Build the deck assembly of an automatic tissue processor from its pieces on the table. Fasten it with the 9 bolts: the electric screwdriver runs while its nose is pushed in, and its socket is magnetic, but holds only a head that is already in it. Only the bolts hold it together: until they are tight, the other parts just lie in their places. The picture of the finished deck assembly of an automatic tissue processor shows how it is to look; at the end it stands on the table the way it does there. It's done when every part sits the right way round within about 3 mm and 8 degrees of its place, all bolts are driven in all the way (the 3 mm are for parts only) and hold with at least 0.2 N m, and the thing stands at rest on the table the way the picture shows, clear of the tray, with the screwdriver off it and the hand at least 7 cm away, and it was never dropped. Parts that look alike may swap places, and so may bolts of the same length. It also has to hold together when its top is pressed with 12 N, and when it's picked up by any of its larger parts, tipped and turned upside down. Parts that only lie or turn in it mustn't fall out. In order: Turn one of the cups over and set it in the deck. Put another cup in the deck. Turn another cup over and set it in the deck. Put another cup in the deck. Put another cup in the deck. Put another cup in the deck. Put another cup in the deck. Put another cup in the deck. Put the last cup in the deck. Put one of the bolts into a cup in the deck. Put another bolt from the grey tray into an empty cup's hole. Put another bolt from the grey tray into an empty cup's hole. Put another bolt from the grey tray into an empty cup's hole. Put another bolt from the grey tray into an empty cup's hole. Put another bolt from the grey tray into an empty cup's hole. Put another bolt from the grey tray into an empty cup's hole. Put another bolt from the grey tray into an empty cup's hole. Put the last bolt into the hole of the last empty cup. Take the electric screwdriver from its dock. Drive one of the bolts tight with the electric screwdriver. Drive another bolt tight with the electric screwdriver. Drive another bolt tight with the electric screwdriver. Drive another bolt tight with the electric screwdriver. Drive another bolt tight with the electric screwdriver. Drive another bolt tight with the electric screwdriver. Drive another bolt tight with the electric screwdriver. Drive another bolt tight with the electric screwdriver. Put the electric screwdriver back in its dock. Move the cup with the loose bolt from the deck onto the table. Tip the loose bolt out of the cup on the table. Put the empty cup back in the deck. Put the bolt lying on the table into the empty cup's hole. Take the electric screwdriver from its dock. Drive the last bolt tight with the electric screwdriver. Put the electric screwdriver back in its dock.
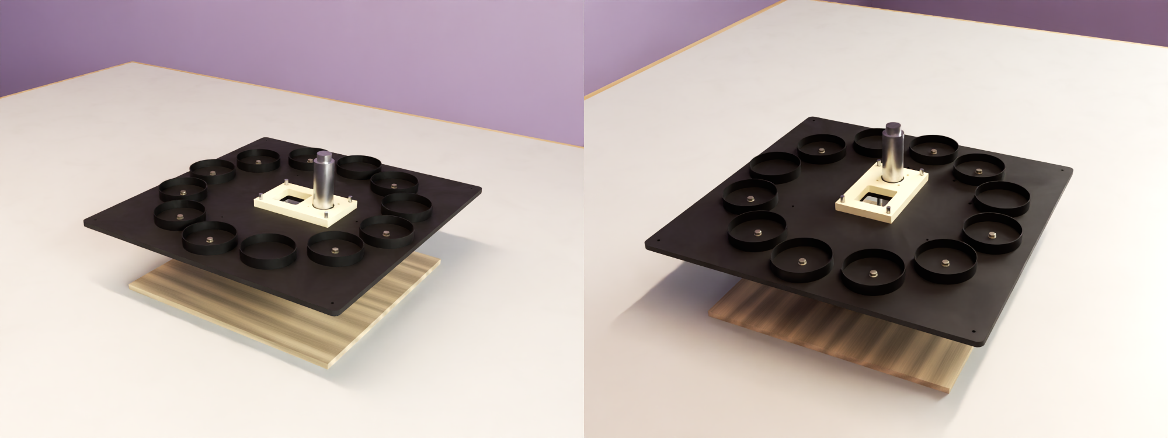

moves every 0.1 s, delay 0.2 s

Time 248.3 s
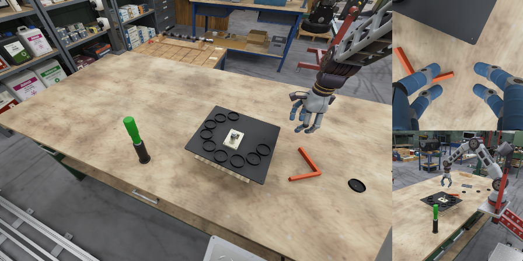C548 R606619363500600500509500600048t519468647i518532646m482531646r482468646e577497295 E523548

B500468500
B500478500
B500489500
hold
hold
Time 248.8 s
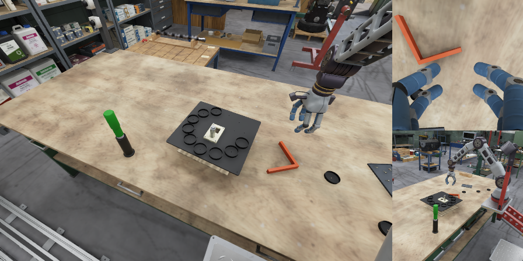C548 R602619364500600500509500600048t519468647i518532646m482531646r482468646e576497295 E523548

hold
hold
hold
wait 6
E487500
E461500
